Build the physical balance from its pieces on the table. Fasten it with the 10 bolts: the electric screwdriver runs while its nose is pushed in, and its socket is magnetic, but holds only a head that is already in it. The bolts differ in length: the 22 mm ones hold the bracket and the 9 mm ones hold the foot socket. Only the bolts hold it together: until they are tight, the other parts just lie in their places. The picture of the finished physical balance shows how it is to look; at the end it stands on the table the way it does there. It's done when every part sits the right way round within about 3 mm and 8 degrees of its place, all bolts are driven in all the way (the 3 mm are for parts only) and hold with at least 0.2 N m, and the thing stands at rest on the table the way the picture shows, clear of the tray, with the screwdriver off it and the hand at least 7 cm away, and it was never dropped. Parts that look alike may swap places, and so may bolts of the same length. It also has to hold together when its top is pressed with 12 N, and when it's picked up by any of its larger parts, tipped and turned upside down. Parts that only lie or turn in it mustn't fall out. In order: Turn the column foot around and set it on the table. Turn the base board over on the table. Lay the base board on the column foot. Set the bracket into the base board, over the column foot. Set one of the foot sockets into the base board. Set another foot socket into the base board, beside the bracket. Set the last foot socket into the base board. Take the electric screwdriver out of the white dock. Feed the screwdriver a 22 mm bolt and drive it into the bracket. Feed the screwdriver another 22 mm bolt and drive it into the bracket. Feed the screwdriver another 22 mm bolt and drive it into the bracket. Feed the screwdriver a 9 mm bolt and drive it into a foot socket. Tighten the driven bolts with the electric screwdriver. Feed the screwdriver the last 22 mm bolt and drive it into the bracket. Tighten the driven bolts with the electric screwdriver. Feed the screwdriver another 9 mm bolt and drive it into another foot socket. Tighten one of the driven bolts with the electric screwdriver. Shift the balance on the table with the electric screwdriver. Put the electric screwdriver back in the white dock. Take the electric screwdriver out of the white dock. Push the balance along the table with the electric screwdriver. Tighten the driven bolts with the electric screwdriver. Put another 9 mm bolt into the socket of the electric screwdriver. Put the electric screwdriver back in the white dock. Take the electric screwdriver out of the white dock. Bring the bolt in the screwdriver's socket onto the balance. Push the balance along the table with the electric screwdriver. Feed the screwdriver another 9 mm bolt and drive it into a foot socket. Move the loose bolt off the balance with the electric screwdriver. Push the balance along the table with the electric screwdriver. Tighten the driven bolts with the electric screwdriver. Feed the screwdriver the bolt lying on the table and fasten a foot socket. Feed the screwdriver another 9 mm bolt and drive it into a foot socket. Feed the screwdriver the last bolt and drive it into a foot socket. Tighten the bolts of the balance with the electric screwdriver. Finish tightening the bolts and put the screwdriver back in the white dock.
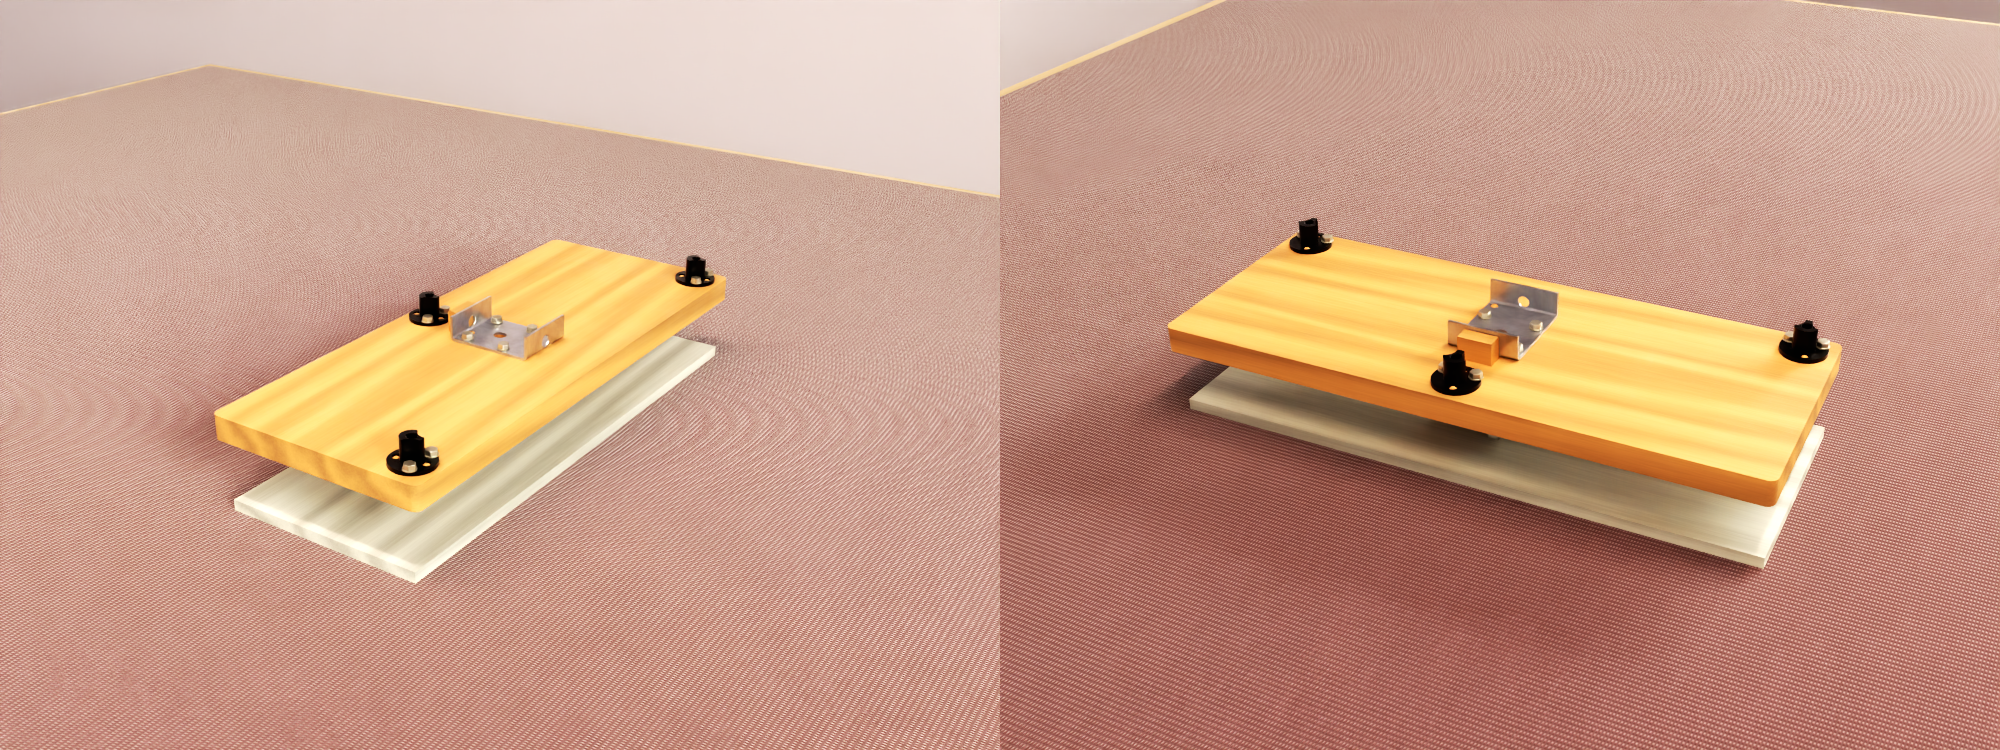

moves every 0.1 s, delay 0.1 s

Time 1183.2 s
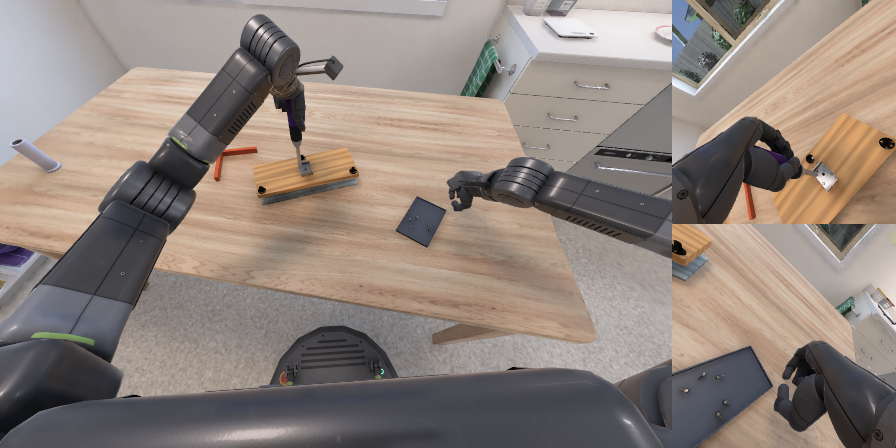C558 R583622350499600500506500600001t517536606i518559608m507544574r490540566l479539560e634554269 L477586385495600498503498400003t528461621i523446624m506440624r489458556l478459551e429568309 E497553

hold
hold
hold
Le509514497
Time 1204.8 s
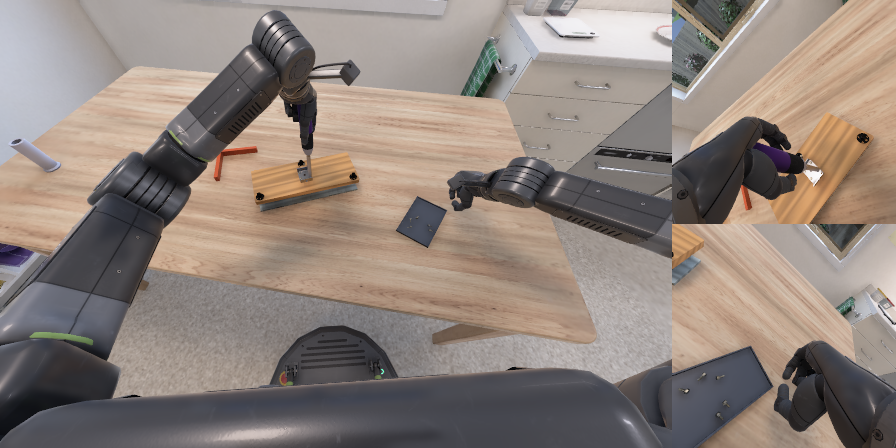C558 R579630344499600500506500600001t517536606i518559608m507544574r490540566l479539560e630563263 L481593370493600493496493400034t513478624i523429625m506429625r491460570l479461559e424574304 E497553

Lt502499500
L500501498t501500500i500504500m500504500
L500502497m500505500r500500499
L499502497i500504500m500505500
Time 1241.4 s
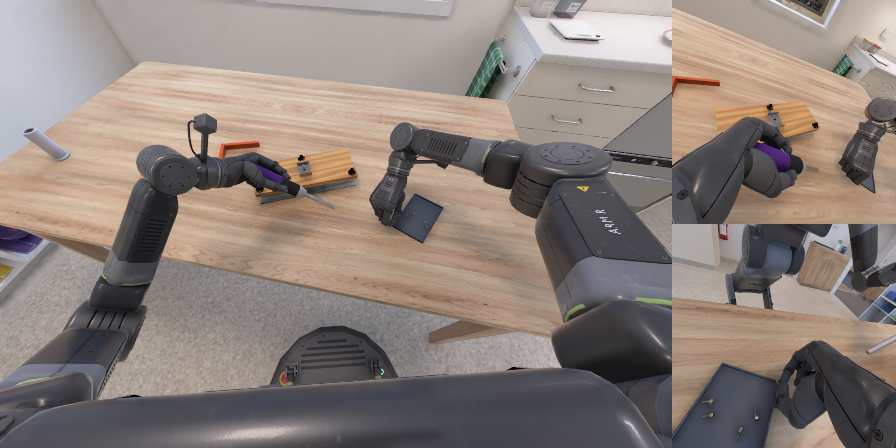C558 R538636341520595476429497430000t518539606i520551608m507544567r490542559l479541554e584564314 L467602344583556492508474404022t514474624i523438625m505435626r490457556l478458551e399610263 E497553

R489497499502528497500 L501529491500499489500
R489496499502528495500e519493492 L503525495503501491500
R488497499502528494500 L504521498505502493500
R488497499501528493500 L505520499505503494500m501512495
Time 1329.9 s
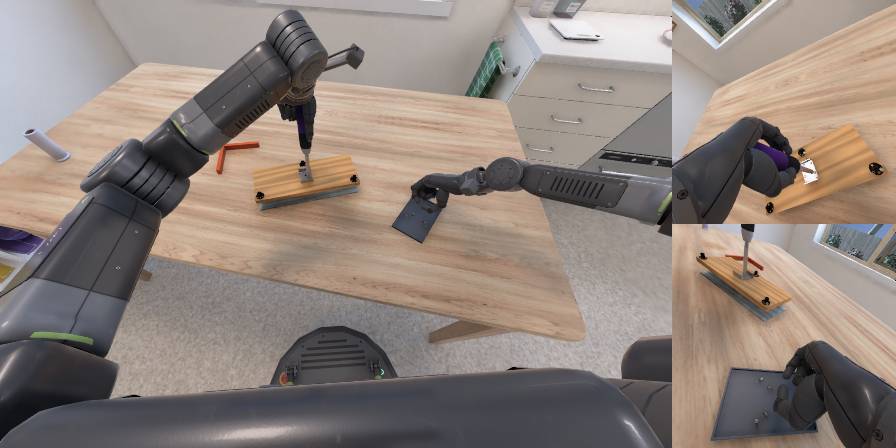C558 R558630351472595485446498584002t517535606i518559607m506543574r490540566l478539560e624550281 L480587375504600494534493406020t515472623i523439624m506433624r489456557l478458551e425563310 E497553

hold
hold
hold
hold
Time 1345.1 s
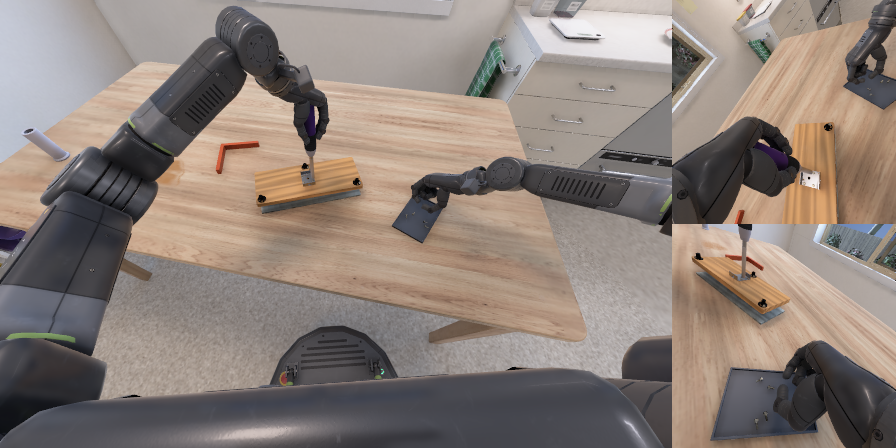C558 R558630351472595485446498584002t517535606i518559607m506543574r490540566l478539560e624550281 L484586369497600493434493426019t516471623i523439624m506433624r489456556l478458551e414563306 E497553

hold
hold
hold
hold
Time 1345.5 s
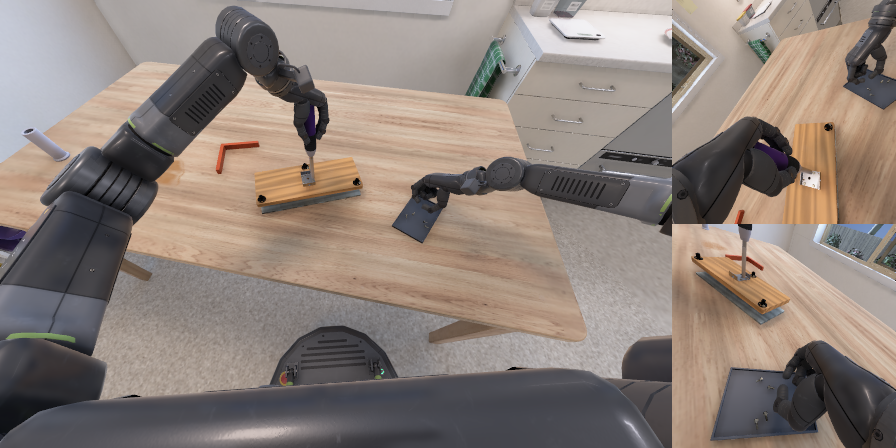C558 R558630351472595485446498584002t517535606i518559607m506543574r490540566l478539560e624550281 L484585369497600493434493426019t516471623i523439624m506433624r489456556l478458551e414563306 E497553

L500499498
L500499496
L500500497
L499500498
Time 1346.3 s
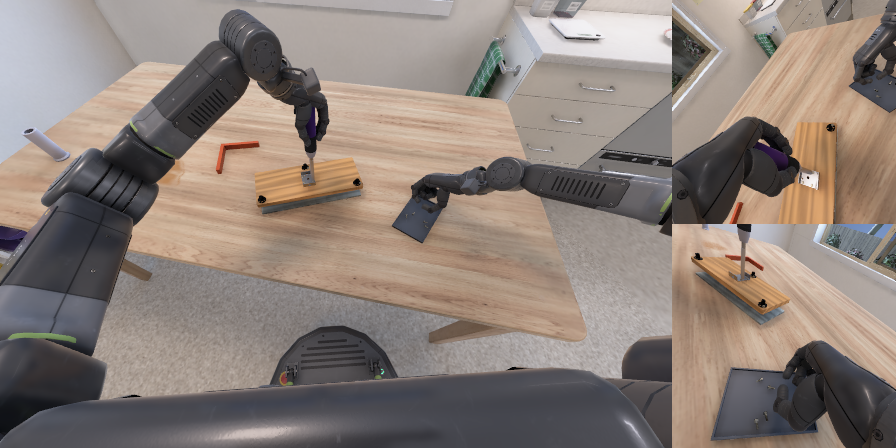C558 R558630351472595485446498584002t517535606i518559607m506543574r490540566l478539560e624550281 L484586369497600493441493420019t516471623i523439624m506433624r489456556l478458551e414564306 E497553

L500500501501480500500
L500500501500480500500
L500500502500480500500
L500500502500480500500
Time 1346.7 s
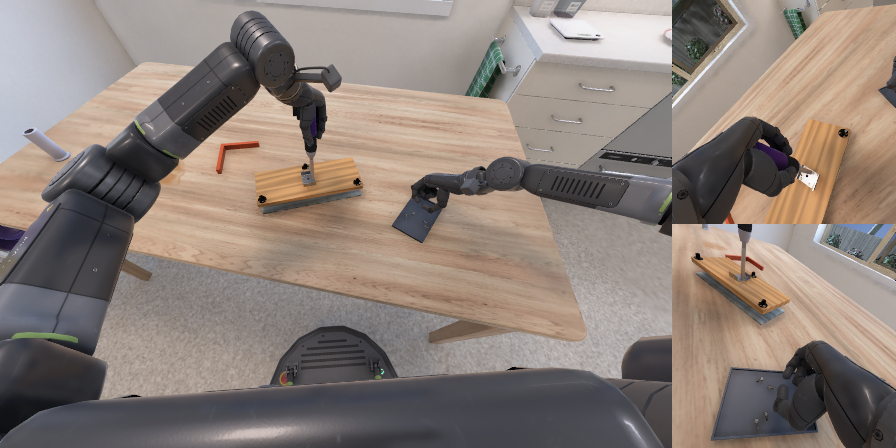C558 R558630351472595485446498584002t517535606i518559607m506543574r490540566l478539560e624550281 L484586370499600493465493406019t516471623i523439624m506433624r489456556l478458551e415563307 E497553

L499500501500480500500
L499500501500481500500
L499500501501481500500
L499500501501480500500
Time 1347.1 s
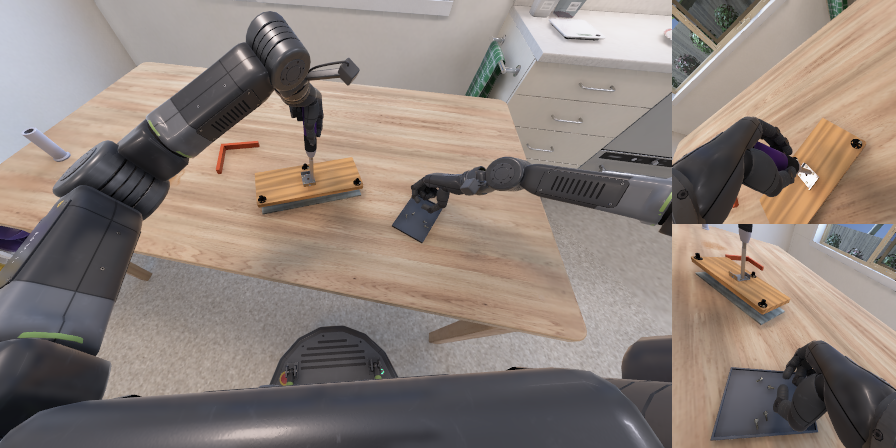C558 R558630351472595485446498584002t517535606i518559607m506543574r490540566l478539560e624550281 L484586371501600493492493401019t515471623i523440624m506433624r489456556l478458551e418562308 E497553

L499498501501480500500
L499497501500480500500
L499497501500481500500e513494504
L498497501500481500500
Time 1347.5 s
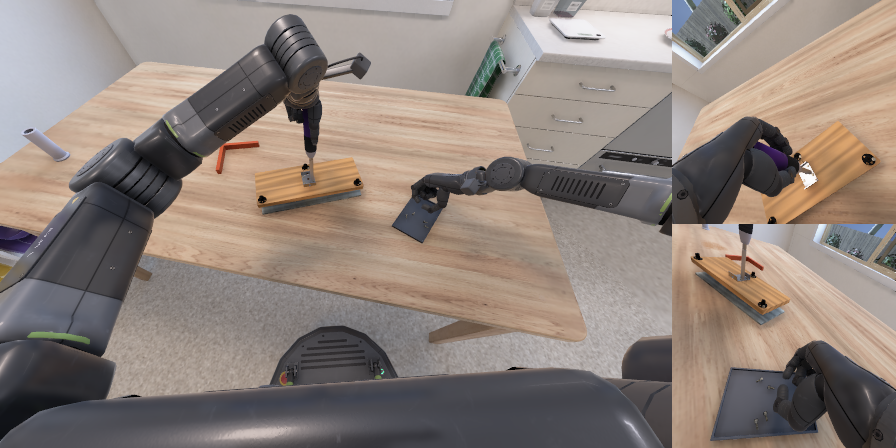C558 R558630351472595485446498584002t517535606i518559607m506543574r490540566l478539560e624550281 L484587372503600494524493403019t515470623i523440624m506433624r489456556l478458551e424561310 E497553

L498497500500487500500
hold
hold
hold
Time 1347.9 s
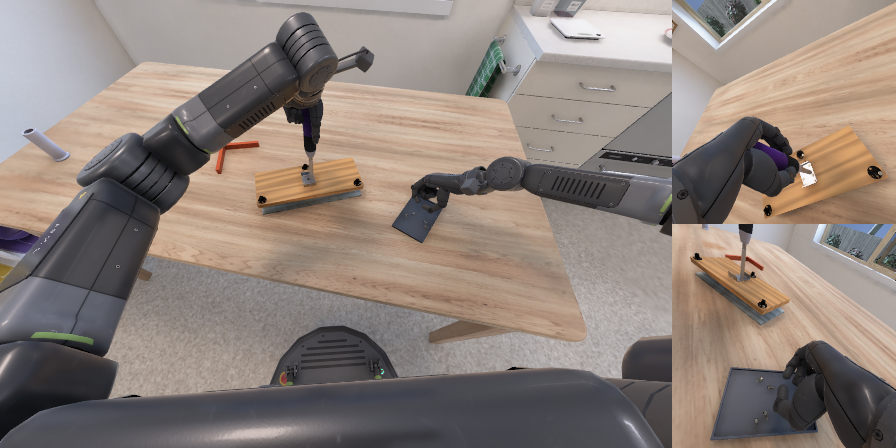C558 R558630351472595485446498584002t517535606i518559607m506543574r490540566l478539560e624550281 L484587372504600494535493407019t515470623i523440624m506433624r489456556l478458551e426561310 E497553

hold
Lt497481494
hold
hold
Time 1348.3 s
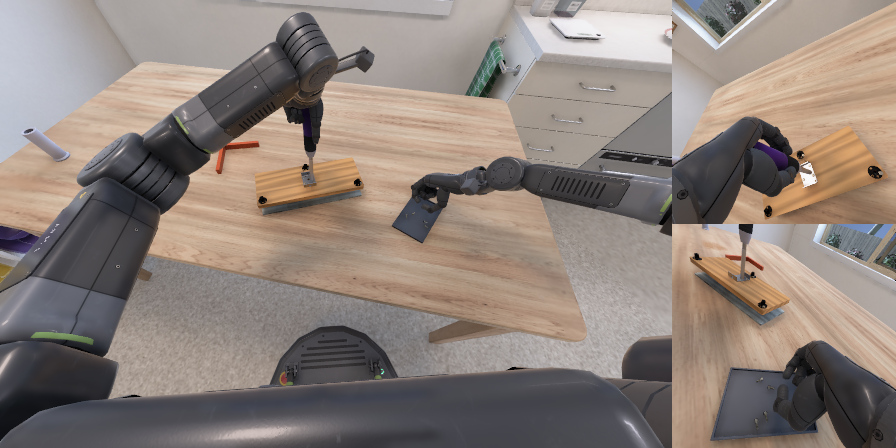C558 R558630351472595485446498584002t517535606i518559607m506543574r490540566l478539560e624550281 L484587372504600494535493406019t515470623i523440624m506433624r489456556l478458551e426561311 E497553

hold
hold
Lm499514494
hold
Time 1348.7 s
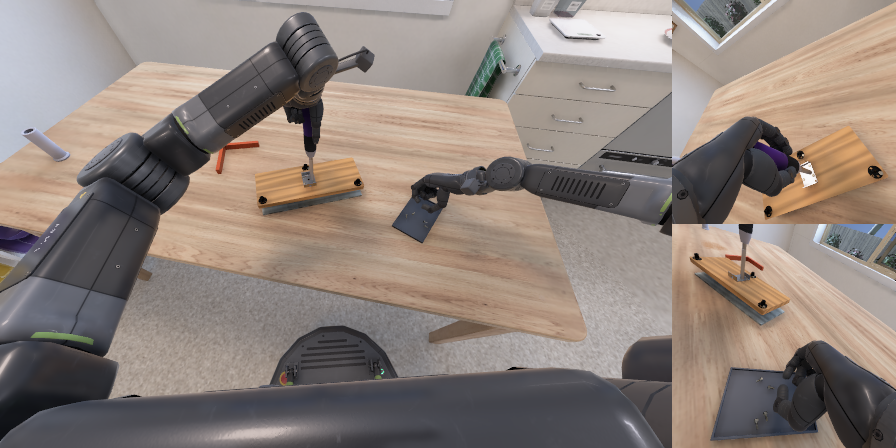C558 R558630351472595485446498584002t517535606i518559607m506543574r490540566l478539560e624550281 L484587372504600494535493406019t515470623i523440624m506433624r489456556l478458551e426561311 E497553

hold
hold
hold
hold
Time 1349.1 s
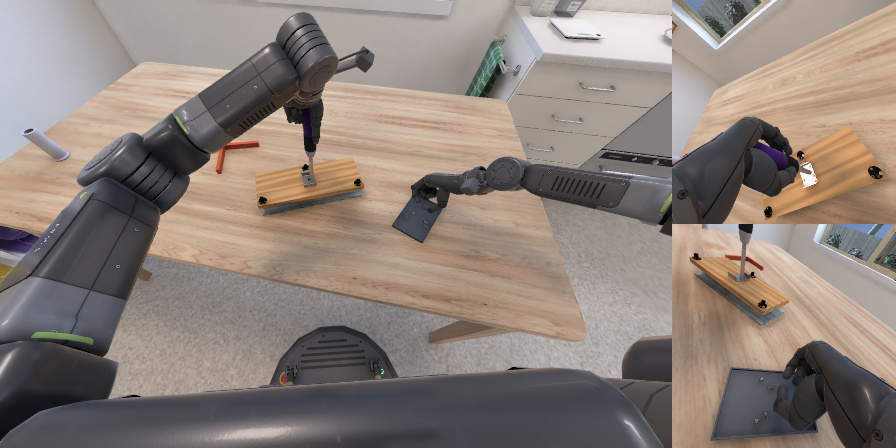C558 R558630351472595485446498584002t517535606i518559607m506543574r490540566l478539560e624550281 L484587372504600494535493406019t515470623i523440624m506433624r489456556l478458551e426561311 E497553

hold
hold
hold
hold
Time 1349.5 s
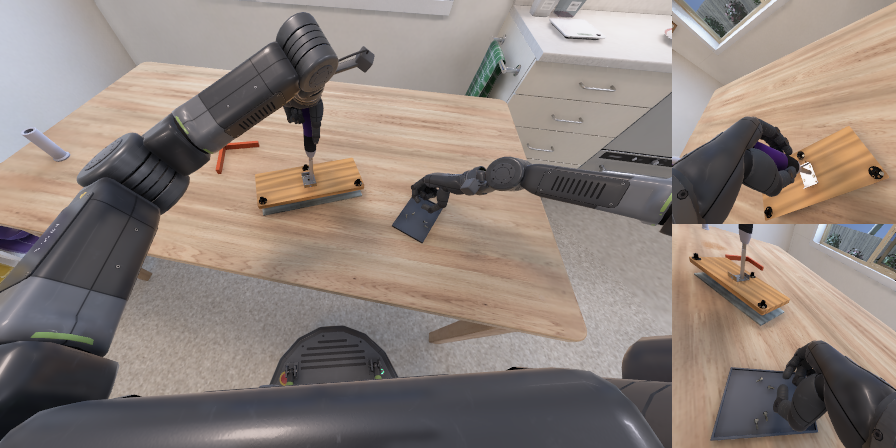C558 R558630351472595485446498584002t517535606i518559607m506543574r490540566l478539560e624550281 L484587372504600494535493406019t515470623i523440624m506433624r489456556l478458551e426561311 E497553

hold
hold
hold
hold
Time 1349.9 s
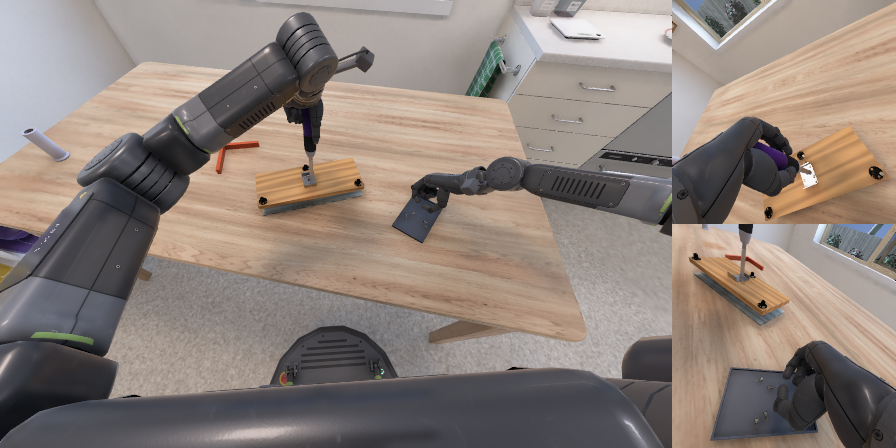C558 R558630351472595485446498584002t517535606i518559607m506543574r490540566l478539560e624550281 L484587372504600494535493406019t515470623i523440624m506433624r489456556l478458551e426561311 E497553

L499497498e499494500
L499496498
L499495499e498490501
hold
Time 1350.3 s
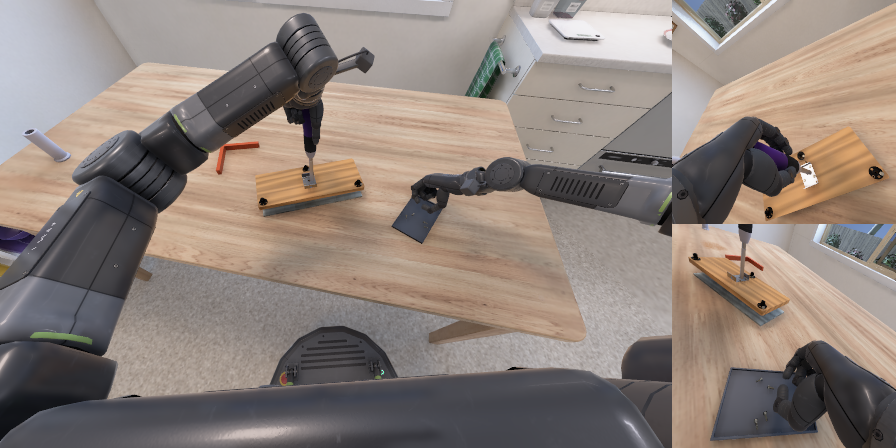C558 R558630351472595485446498584002t517535606i518559607m506543574r490540566l478539560e624550281 L484587372504600494534493406019t515470623i523440624m506433624r489456556l478458551e426560311 E497553

hold
hold
hold
hold
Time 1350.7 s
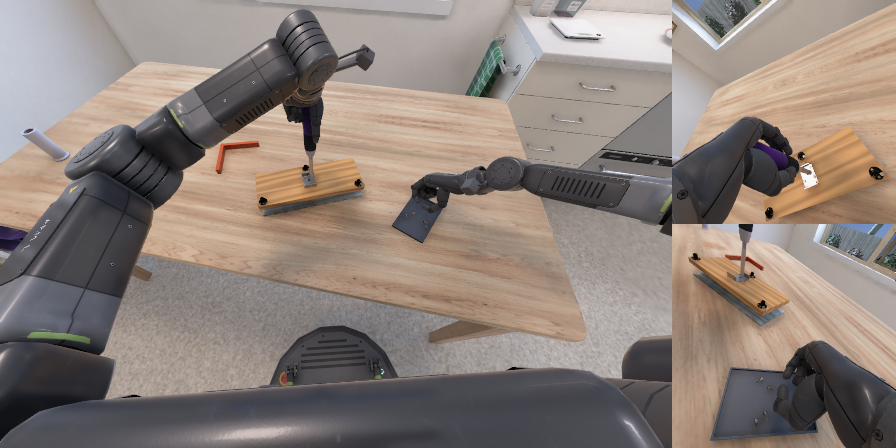C558 R558630351472595485446498584002t517535606i518559607m506543574r490540566l478539560e624550281 L484586372504600494534493406019t515470623i523440624m506433624r489456556l478458551e425558311 E497553

hold
hold
hold
hold
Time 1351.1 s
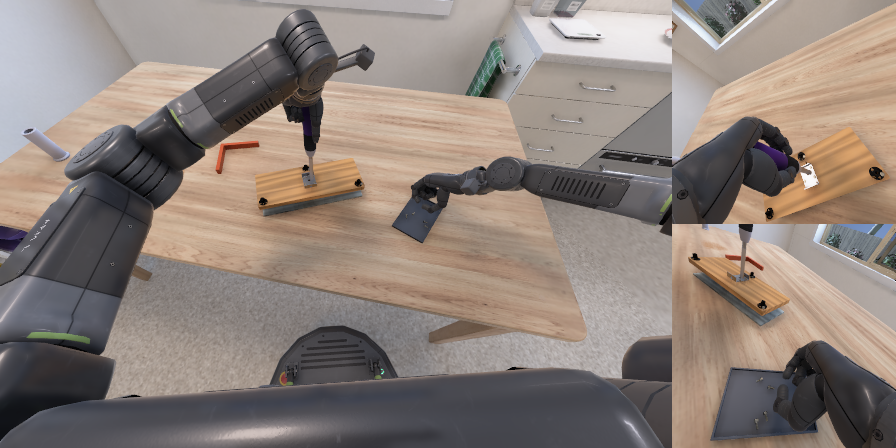C558 R558630351472595485446498584002t517535606i518559607m506543574r490540566l478539560e624550281 L484586372504600494534493406019t515470623i523440624m506433624r489456556l478458551e425558311 E497553

hold
hold
hold
hold
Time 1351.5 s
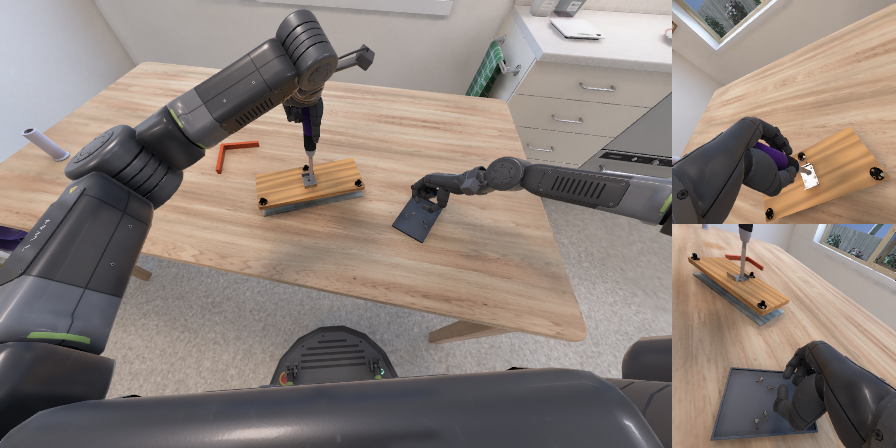C558 R558630351472595485446498584002t517535606i518559607m506543574r490540566l478539560e624550281 L484586372504600494535493406019t515470623i523440624m506433624r489456556l478458551e425558311 E497553

hold
hold
hold
hold
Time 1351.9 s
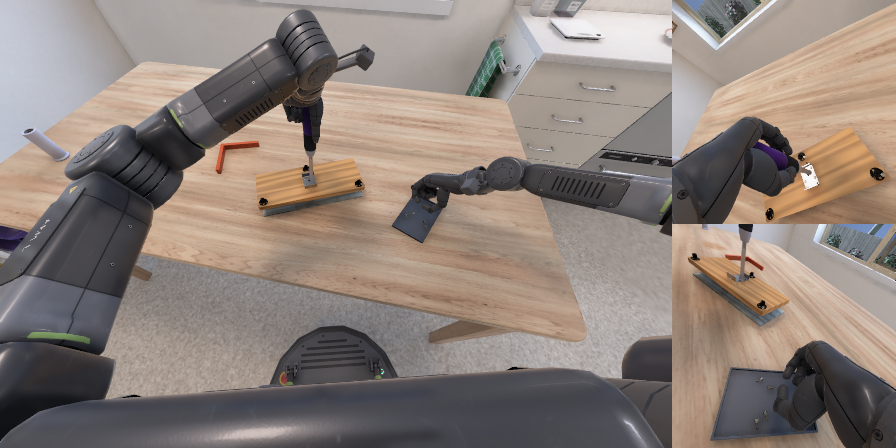C558 R558630351472595485446498584002t517535606i518559607m506543574r490540566l478539560e624550281 L484586372504600494535493406019t515470623i523440624m506433624r489456556l478458551e425558311 E497553

hold
hold
hold
hold
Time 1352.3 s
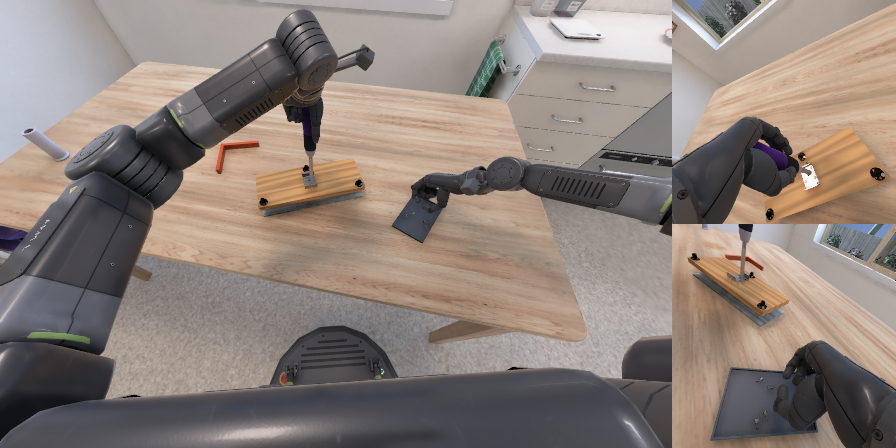C558 R558630351472595485446498584002t517535606i518559607m506543574r490540566l478539560e624550281 L484586372504600494535493406019t515470623i523440624m506433624r489456556l478458551e425558311 E497553

hold
hold
hold
hold
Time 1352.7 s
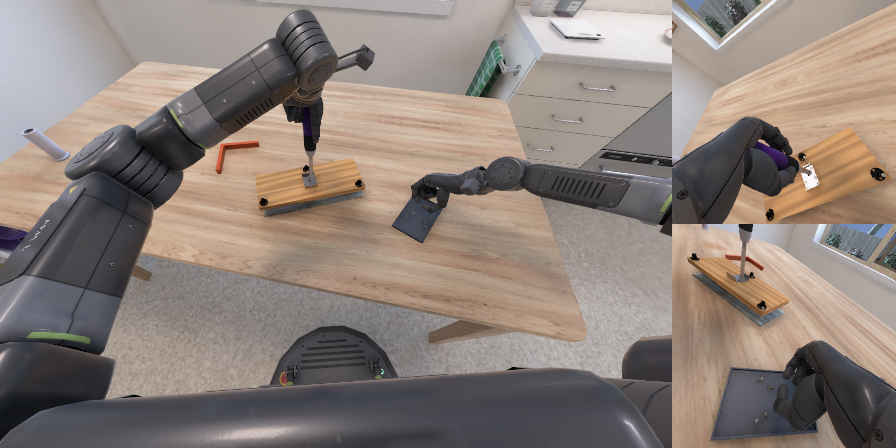C558 R558630351472595485446498584002t517535606i518559607m506543574r490540566l478539560e624550281 L484586372504600494534493406019t515470623i523440624m506433624r489456556l478458551e425558311 E497553

hold
hold
hold
hold
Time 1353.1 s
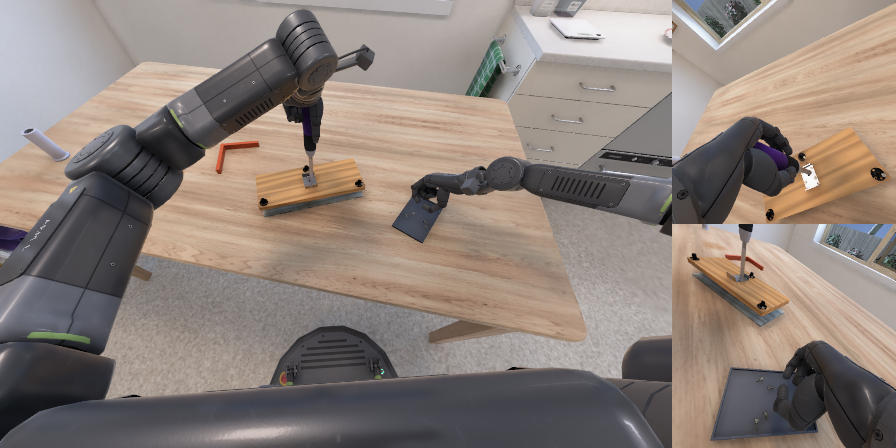C558 R558630351472595485446498584002t517535606i518559607m506543574r490540566l478539560e624550281 L484586372504600494534493406019t515470623i523440624m506433624r489456556l478458551e425558311 E497553

hold
hold
hold
hold
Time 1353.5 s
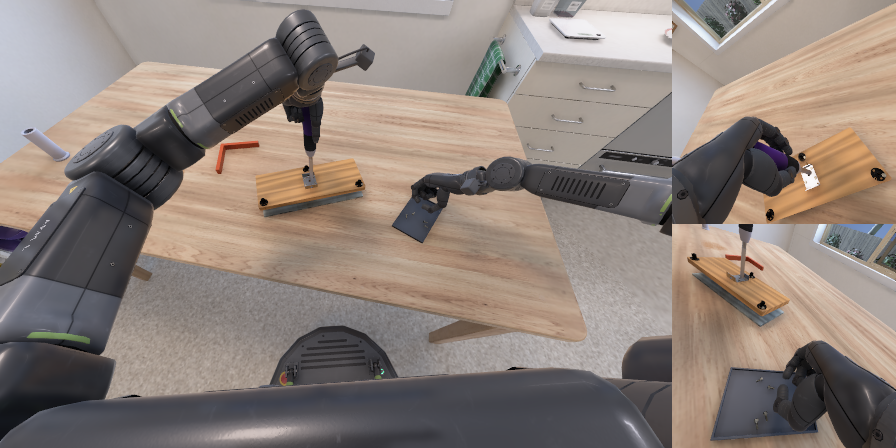C558 R558630351472595485446498584002t517535606i518559607m506543574r490540566l478539560e624550281 L484586372504600494534493406019t515470623i523440624m506433624r489456556l478458551e425558311 E497553

hold
Lm500514494
hold
hold
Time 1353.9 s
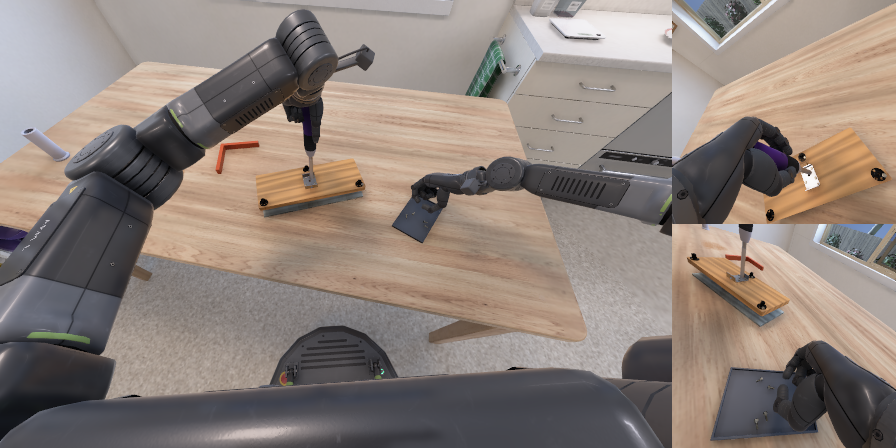C558 R558630351472595485446498584002t517535606i518559607m506543574r490540566l478539560e624550281 L484586372504600494534493406019t515470623i523440624m506433624r489456556l478458551e425558311 E497553

hold
hold
hold
L499496498
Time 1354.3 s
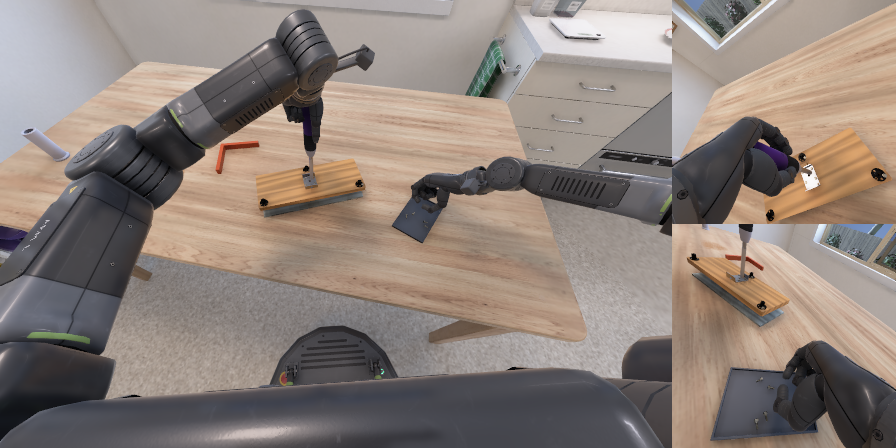C558 R558630351472595485446498584002t517535606i518559607m506543574r490540566l478539560e624550281 L484586372504600494534493406019t515471623i523440624m507433624r489456556l478458551e425558311 E497553

L499493498
L497490496
L494489493500501499500
L490490488501502498500
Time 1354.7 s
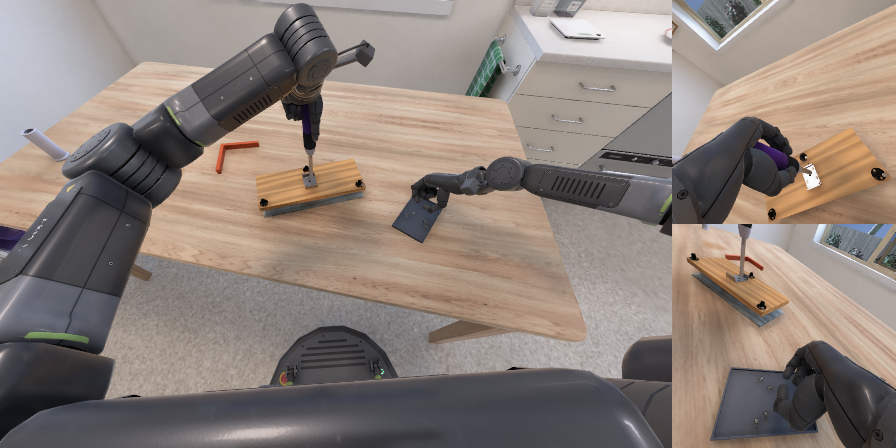C558 R558630351472595485446498584002t517535606i518559607m506543574r490540566l478539560e624550281 L483583371504600494534493406019t515471623i523440624m507433624r489456556l478458551e424557310 E497553

L486493483501503498500
L486495483501503498500
L489497487e485500495
L494498492
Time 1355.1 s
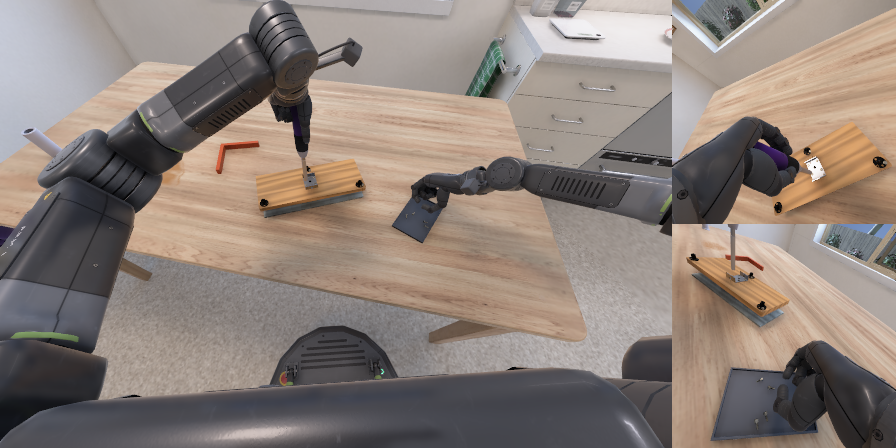C558 R558630351472595485446498584002t517535606i518559607m506543574r490540566l478539560e624550281 L479582365507600496531494405019t515471623i523440624m507433624r489456556l478458551e416558308 E497553

hold
hold
hold
Lt498481493
